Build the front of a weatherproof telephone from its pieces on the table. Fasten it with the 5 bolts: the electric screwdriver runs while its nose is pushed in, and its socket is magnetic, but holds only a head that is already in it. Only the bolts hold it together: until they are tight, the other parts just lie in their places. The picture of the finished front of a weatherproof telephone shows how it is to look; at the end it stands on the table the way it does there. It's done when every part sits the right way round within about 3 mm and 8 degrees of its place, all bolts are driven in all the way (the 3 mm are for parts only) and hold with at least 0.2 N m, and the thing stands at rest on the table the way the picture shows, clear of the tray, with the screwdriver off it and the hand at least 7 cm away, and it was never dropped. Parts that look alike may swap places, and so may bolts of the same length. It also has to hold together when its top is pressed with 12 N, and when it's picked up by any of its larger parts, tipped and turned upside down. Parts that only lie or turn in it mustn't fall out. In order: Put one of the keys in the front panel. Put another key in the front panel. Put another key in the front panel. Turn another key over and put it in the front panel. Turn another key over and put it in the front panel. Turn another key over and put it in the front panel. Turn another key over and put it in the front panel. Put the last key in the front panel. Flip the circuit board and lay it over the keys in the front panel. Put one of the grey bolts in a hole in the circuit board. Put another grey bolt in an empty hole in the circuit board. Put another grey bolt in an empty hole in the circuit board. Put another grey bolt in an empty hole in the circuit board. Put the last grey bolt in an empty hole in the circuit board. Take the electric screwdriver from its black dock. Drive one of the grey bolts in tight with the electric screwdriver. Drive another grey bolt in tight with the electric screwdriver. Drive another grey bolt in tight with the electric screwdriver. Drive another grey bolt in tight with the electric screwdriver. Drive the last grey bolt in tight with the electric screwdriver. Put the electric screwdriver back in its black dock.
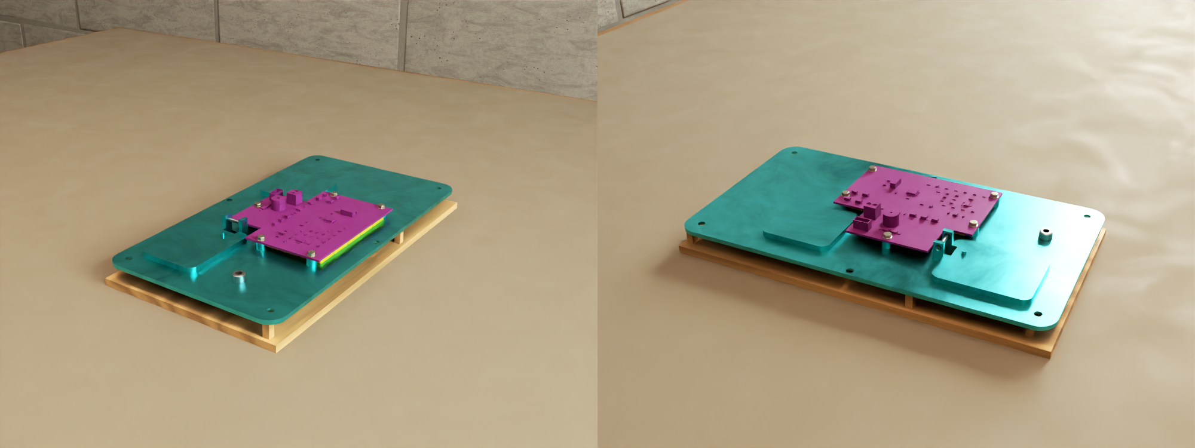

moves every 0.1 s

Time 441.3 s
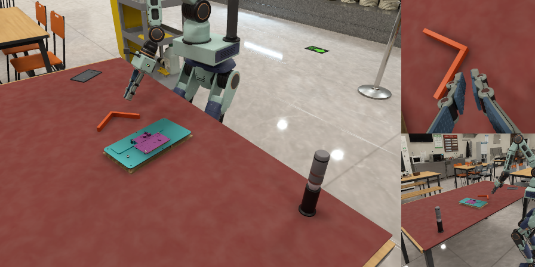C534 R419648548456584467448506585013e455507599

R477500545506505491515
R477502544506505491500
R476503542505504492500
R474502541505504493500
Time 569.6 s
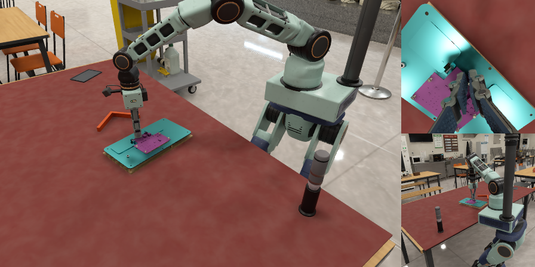C534 R440655483501600499470501596006e516542473

hold
hold
hold
hold
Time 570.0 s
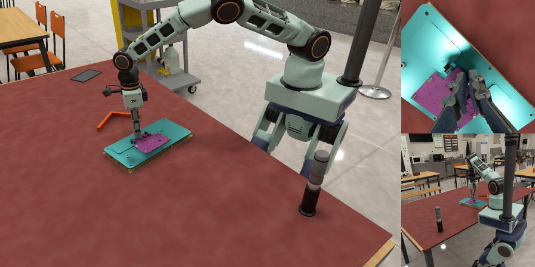C534 R440655483501600499470501596006e516542473

hold
R500500501
hold
R501500501500500500514
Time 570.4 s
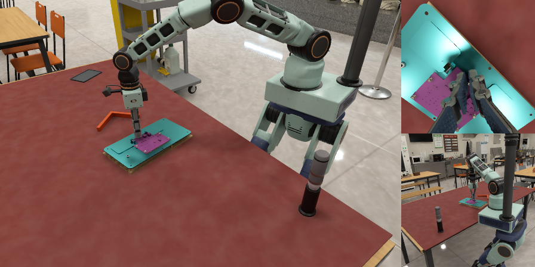C534 R440655483501600499470501596006e516542473

R501500501500500500507
hold
R500497499
R500490500
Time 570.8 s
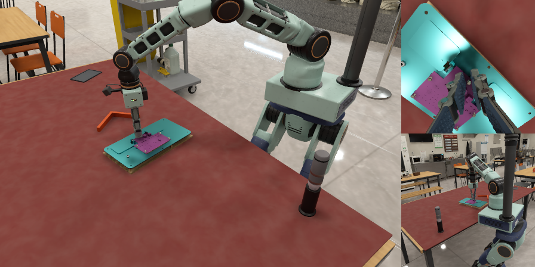C534 R440654484501600499470501596013e516541473

R500486500
R500486500
R499491500
hold
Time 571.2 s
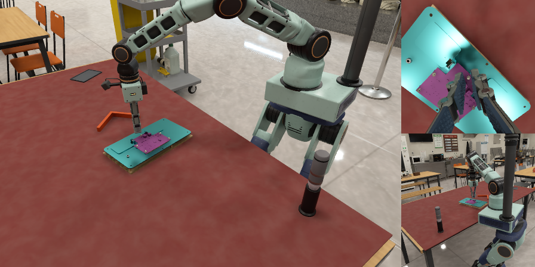C534 R440649484501600499470501596013e518538474

R500499500
hold
hold
hold
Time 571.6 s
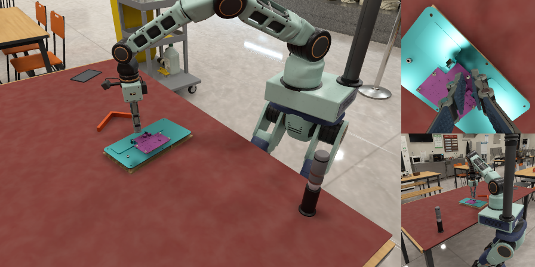C534 R440648484501600499470501596013e518538474

hold
hold
hold
hold
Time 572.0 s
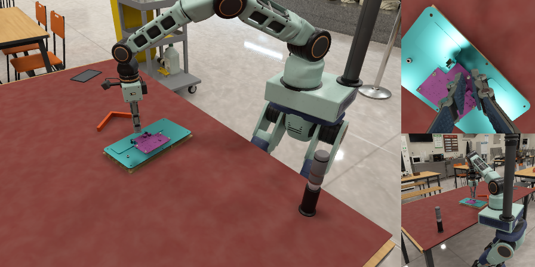C534 R440648484501600499470501596013e518538474

hold
hold
hold
hold
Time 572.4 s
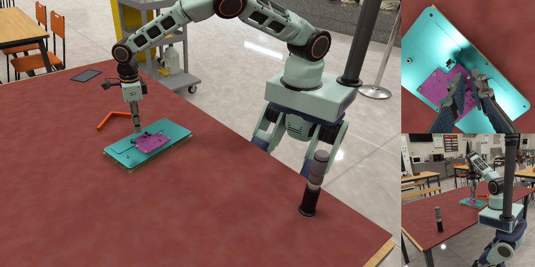C534 R440648484501600499470501596013e518538474

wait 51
R501499499
R508494495500497500500
R517488490500493500500
R528485484500488500500
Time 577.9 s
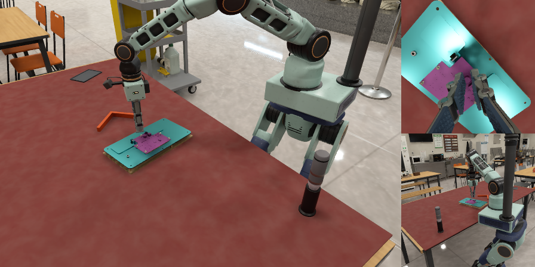C534 R443646481501600499466501594013e521534472

R538485479500484500500
R542486475500483500500
R542487474500482500500
R542487474501482499500
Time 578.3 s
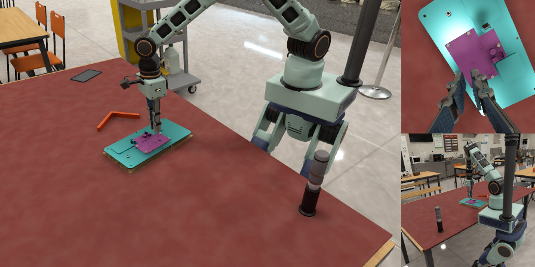C534 R461640471500600499443501582013e535520469

R542486475501482499500
R541485475500483499500
R541484474500483499500
R541484471500482499500
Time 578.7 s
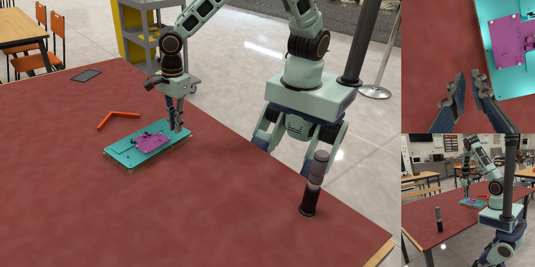C534 R479633459500600499423500564013e550510469

R541485471500482499500
R541485472500482499500
R542485472500482499540
R541485472500483499540
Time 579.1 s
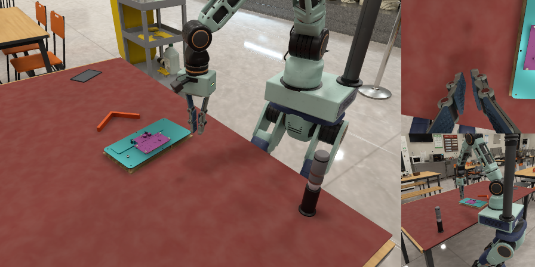C534 R497626447500600499408501540014e563502472

R540485472501483499540
R539485474501483499531
R540485475500482499500
R542486475500482499500
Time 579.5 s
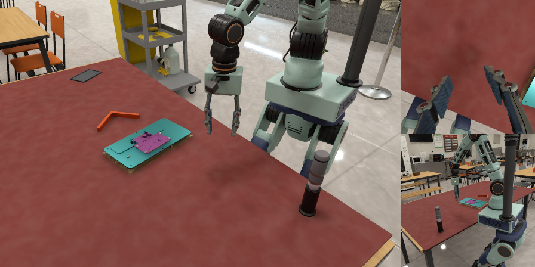C534 R515620435501600500401500514058e573497476

R543487474500483499500
R542487473500483499500
R539486472500482499500
R538485473500482499500
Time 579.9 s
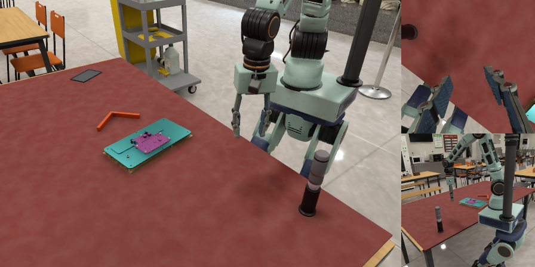C534 R533614423501600501401501487058e580495480

R540486475500482499500
R541486476499483500500
R543487474499483500500
R543487476500483499500
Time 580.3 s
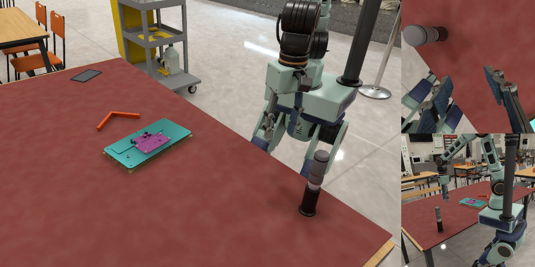C534 R552607411500600500408500461058e585494482

R543486477500482499500
R541486477500483499500
R537488477500484499500
R525499482500489499500
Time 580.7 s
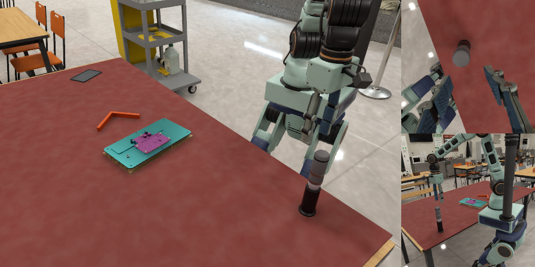C534 R570601401500600501421501439058e588495479

R515508489500494499500
R507508495
hold
R499500500499500500500
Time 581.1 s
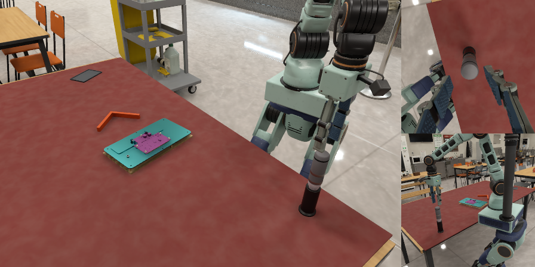C534 R574604398501600501425502434058e588496476

hold
hold
hold
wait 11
R500505500500500500494
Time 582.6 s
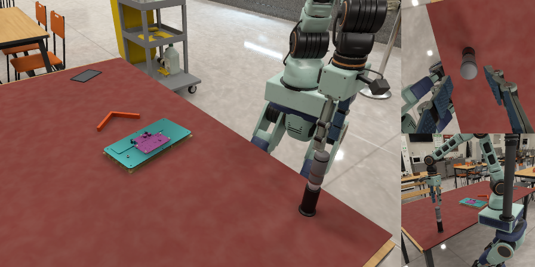C534 R574604398501600501425501434058e588496477

R499515500
R499525500
R499532500
R499533501
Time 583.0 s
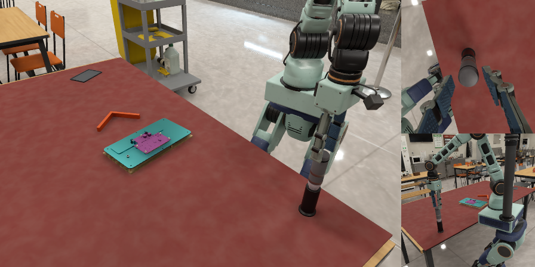C534 R574614398501600501425501434052e588498472

R500531501
R500526501
R500521501500500500500
R501514500
